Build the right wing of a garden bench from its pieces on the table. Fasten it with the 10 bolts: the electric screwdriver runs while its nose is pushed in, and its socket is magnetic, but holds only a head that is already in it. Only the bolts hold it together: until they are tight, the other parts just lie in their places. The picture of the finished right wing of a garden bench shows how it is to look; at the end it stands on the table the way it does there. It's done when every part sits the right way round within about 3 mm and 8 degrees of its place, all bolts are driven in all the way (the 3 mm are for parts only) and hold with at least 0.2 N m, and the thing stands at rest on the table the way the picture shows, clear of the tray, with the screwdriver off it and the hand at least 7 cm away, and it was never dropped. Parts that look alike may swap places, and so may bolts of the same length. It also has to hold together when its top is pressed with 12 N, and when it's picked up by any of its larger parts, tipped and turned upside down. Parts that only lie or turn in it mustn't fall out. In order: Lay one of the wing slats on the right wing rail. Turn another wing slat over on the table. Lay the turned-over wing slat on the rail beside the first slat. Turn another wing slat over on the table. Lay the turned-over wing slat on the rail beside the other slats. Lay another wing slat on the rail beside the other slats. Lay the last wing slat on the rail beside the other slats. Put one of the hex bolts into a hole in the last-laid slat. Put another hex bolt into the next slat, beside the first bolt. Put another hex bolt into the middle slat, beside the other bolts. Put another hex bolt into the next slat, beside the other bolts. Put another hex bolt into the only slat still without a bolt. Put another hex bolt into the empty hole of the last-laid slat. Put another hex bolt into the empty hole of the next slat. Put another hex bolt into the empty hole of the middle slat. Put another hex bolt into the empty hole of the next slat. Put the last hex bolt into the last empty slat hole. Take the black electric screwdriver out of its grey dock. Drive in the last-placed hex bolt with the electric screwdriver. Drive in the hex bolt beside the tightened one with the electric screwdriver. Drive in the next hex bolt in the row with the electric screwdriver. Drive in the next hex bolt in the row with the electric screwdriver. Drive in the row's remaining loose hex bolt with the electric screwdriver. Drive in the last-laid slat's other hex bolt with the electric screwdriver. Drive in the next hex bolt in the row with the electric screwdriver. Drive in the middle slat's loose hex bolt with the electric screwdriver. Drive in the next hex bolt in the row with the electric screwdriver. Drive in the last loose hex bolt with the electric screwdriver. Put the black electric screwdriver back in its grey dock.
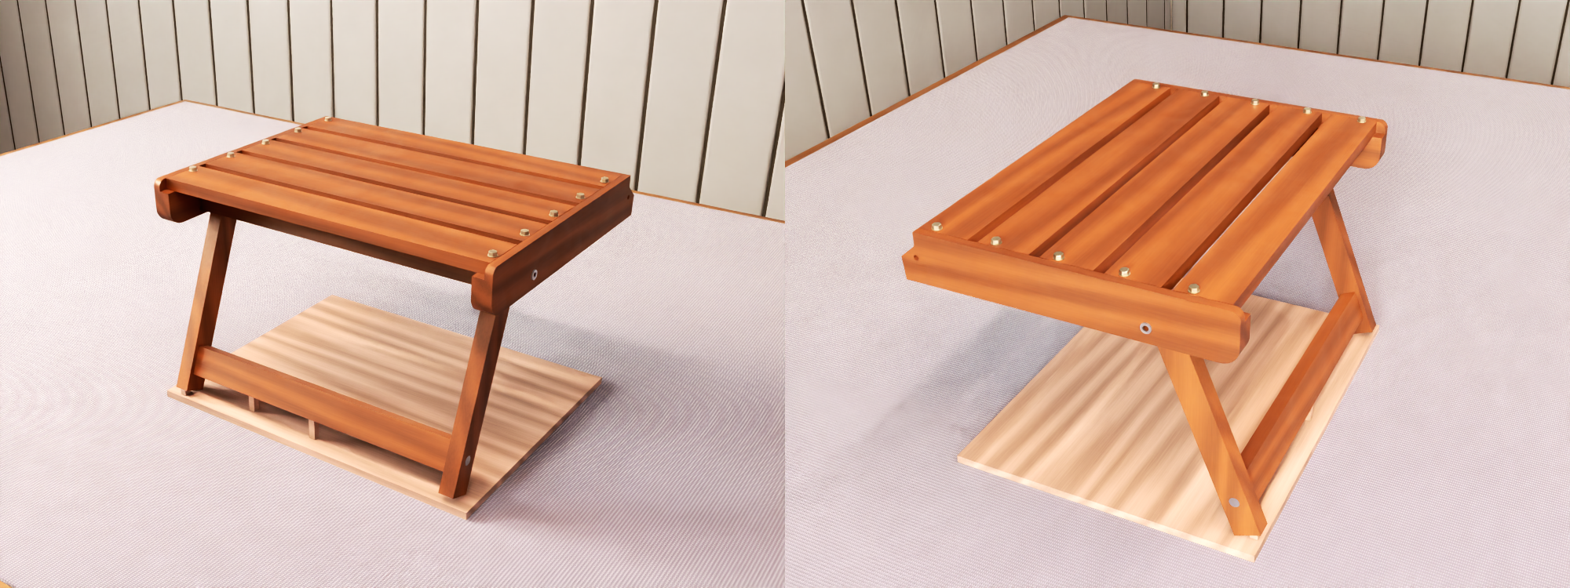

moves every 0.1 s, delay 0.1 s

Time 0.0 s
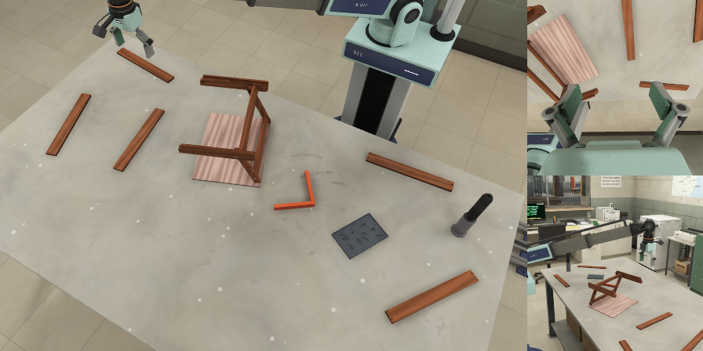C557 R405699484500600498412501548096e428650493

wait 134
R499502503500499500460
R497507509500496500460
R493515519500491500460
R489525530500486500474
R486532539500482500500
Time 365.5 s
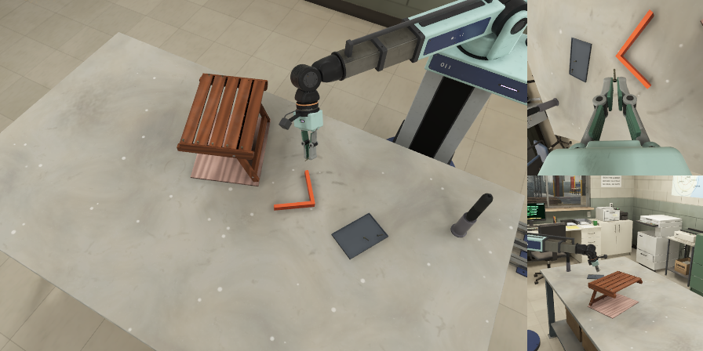C557 R531751434511583445436548560006e549703474

R470481539492526477500
R469481539492525476500
R469482540493525476500
R470483541493524475500
R470484542493523474500
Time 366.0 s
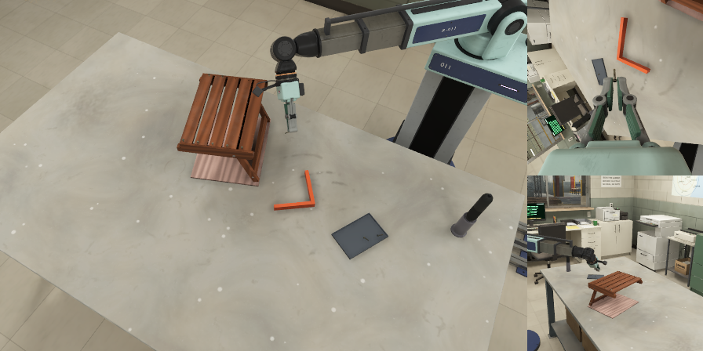C557 R517742452514570430485571569006e535701496

R469485542493522473500
R469486541494521472500
R469488540494520471500
R468490541494519470500
R467492542494518469500
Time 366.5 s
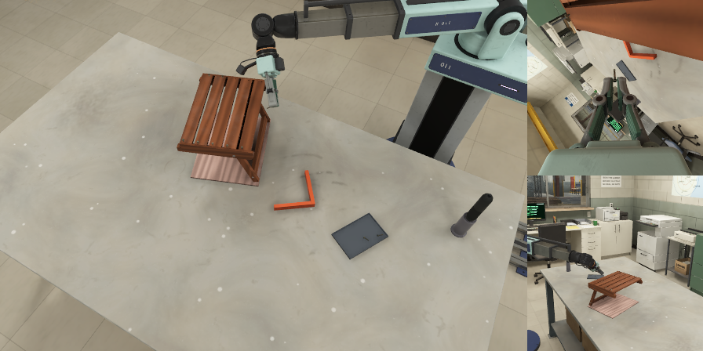C557 R503735471516556419538572558006e520702517

R467494541494517469500
R466496540494516468500
R466498540495514468500
R466499540495513467500
R467501540495512468500
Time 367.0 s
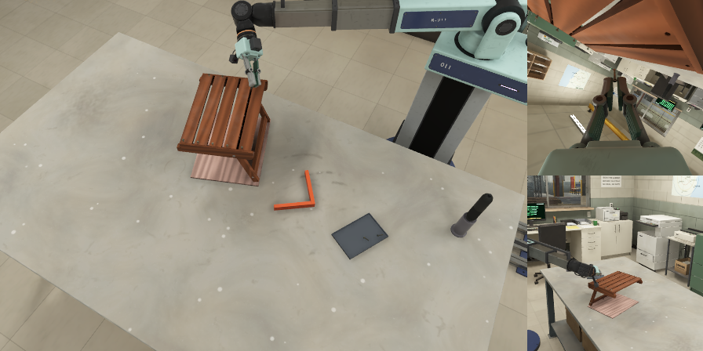C557 R488733489518540410581546536006e504708538

R468503538495511469500
R472507533496509473500
R478510526497507478500
R487512516498504485500
R494512508
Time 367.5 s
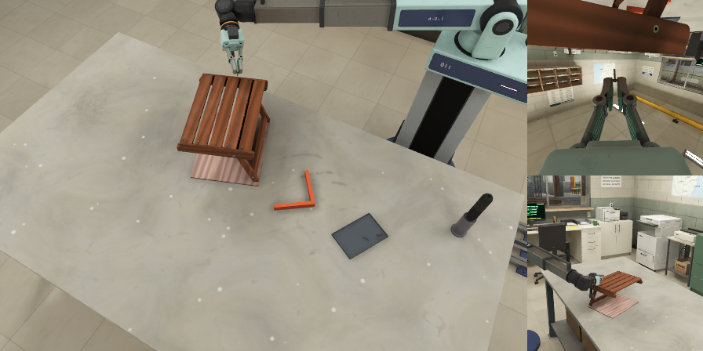C557 R475735506519525405598507521006e489717555

R498509503500501497500
R499505501
hold
hold
hold
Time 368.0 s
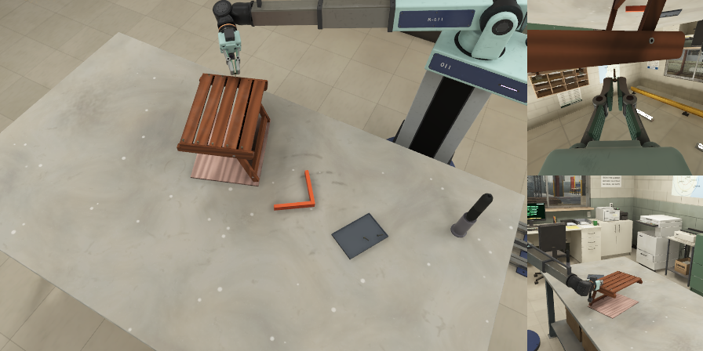C557 R473738508518523405598500519006e488721557

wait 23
R500501500
R500503500
R500505499
R500505499
R500504500
R500503500
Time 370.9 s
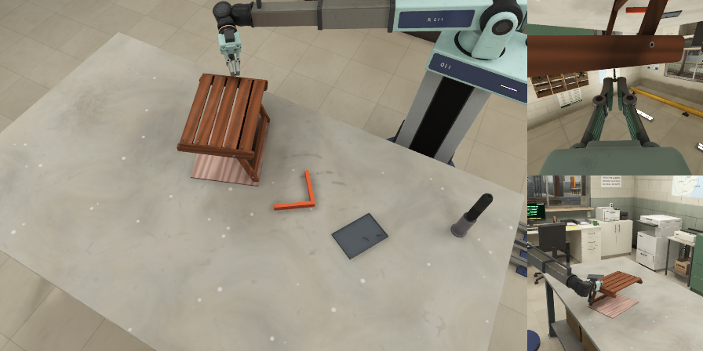C557 R473740508518523405598500519006e488722557

hold
hold
R500502500
R500503499
R500503499
